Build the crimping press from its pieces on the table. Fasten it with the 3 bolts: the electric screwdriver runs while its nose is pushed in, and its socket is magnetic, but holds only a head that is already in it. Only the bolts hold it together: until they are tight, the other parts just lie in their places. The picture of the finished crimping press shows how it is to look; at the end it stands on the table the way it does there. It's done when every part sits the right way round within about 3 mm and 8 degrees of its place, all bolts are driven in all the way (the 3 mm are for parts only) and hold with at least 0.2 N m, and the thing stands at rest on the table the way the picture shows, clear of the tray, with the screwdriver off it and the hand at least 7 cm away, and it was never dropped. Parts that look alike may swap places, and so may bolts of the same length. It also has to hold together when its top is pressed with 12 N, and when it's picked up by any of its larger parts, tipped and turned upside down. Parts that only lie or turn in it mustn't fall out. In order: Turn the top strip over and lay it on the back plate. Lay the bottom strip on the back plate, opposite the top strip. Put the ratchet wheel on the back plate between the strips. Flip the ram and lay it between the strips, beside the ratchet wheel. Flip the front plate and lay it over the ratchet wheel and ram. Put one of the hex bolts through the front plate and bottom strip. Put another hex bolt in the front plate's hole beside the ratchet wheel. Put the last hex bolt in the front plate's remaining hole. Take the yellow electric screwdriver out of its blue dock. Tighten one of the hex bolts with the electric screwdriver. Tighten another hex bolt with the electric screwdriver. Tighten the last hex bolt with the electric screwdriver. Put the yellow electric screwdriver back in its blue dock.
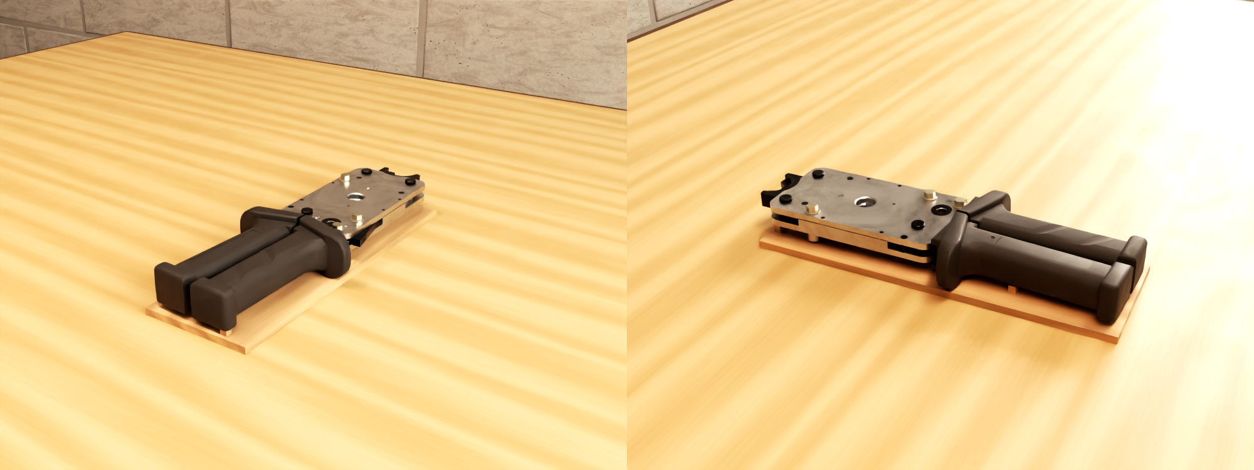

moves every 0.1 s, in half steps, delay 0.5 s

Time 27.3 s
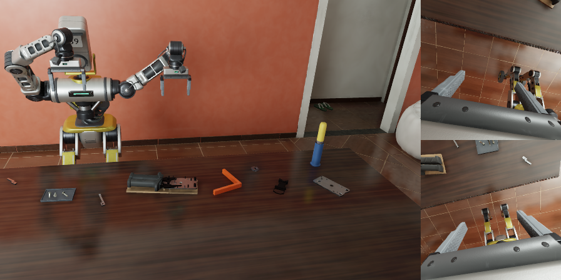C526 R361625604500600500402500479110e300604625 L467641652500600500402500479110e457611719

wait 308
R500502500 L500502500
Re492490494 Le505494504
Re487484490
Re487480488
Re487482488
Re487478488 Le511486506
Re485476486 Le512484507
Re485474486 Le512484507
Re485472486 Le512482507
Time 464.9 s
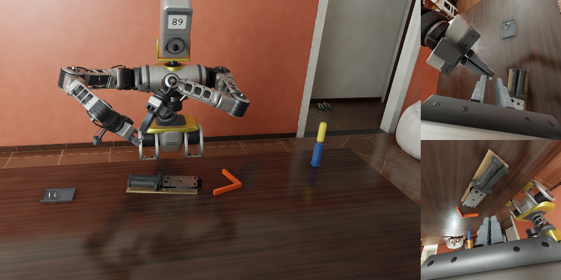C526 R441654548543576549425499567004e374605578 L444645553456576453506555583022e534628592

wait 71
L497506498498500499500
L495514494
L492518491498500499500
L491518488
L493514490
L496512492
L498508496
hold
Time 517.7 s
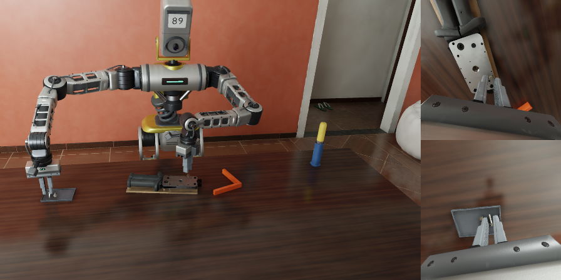C526 R356704532500600500404500473012e349621598 L486692567500600500548500588015e551639601

L500500500
hold
hold
hold
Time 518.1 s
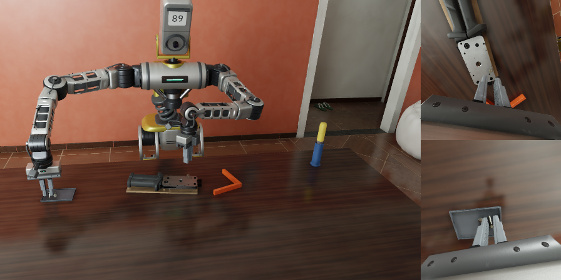C526 R356705532500600500404500473012e349621598 L486682567500600500548500588015e551633600

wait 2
R500504500
R501508498
R501512498501500498500
R503512500
R502512501
R500510500
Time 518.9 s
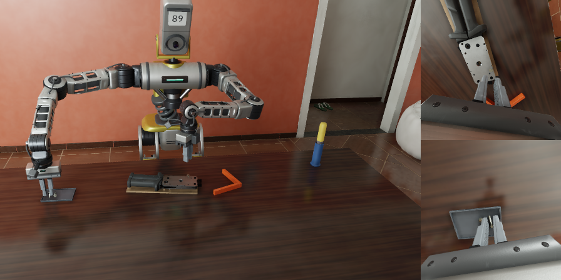C526 R356705532500600500404500473012e349621598 L486681567500600500548500588015e551633599

R498506499
hold
R500502500
R500502500500500500488
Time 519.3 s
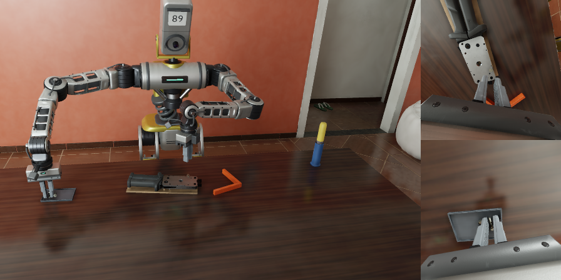C526 R357707532500600500404500473012e350622597 L486681567500600500548500588015e551633599

hold
hold
hold
hold
hold
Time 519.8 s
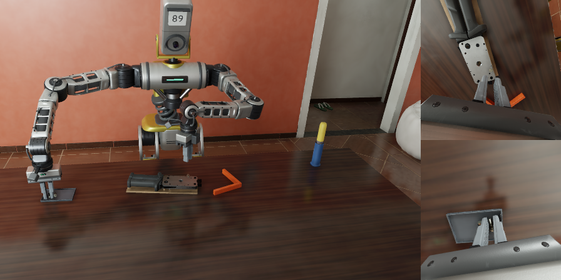C526 R357708532500600500404500473012e350622597 L486681567500600500548500588015e551633599

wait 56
L498500499500500500506
R500488500 L488494496496504499500
R500470500 L472486494490512500500
R508444503508506493500 L453472492486520499500
R521426508515514486500 L439462492480524500500
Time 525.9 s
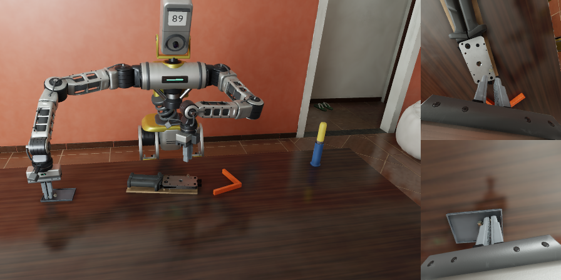C526 R357708532500600500404500473004e350622597 L486681567500600500548500588015e551633599

R544422511520520483500 L433456489478526499500
R569428515524522481500 L433456489477526498500
R590442517527522480500e517482478 L433456489475526496500
R598456519527522480500 L433456492475528496500
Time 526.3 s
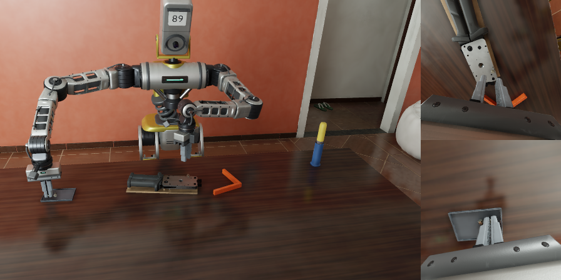C526 R357705532500600500404500473004e350621597 L484680567500600497551503586021e549632598

R602470517526522482500 L430456493476528495500
R604478515528520483500 L430460490478526493500
R605480514529520484500e532500467 L429460484476524492500
R606482515529520484500 L430466483477524490500
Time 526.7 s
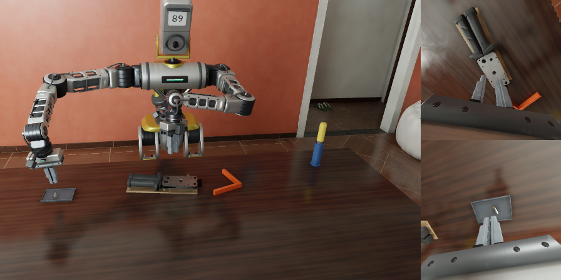C526 R365690535513598513402514487004e350618597 L470671564499598482566514573021e539627594

R606482515529520484500 L438486473477524490500
R602486514531518486500e537508468 L448510463479522492500
R603484513532518487500 L468524466485516494500
R604480515531518488500 L488528476491508496500
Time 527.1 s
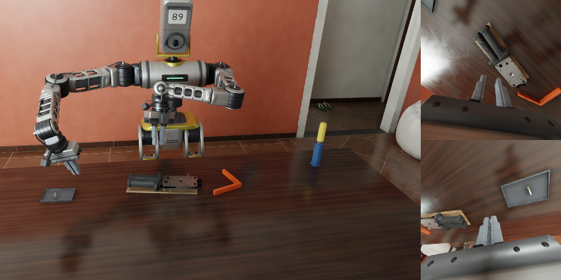C526 R387682538528592529404528507004e355617591 L455662563498594465580523555021e527619591

R604478518533516490500 L500518487496504499500
R601478519533514490500
R585480514527512490500 L501502498
R563482510520510493500
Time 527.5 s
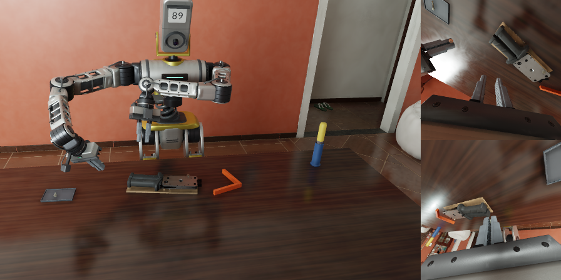C526 R409679541543580543410534527004e363618584 L442659557497587451590524537021e515615590

R536488505512506497500
hold
R502500501501500498500
hold
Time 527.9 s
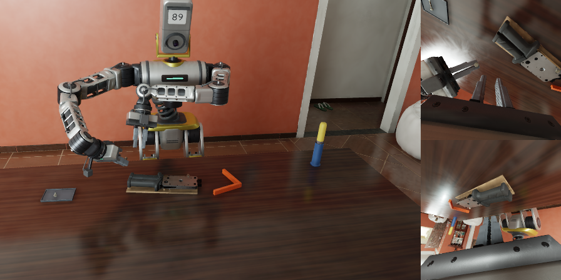C526 R432674545554564555416531545004e372621578 L440662554496585447592524532021e514617591

hold
hold
hold
hold
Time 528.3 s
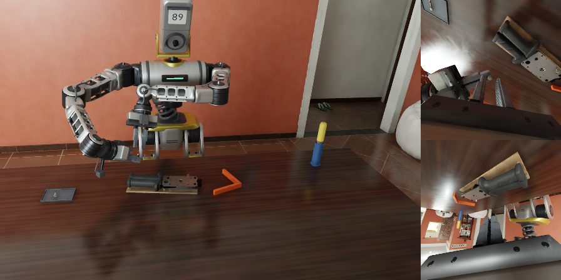C526 R441672546558557558420528552004e375623576 L440663553496585447592524532021e514617591

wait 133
L498502499
L499508492
L498514486
L498518486
L500518487498500499500
L501514488
L500512490
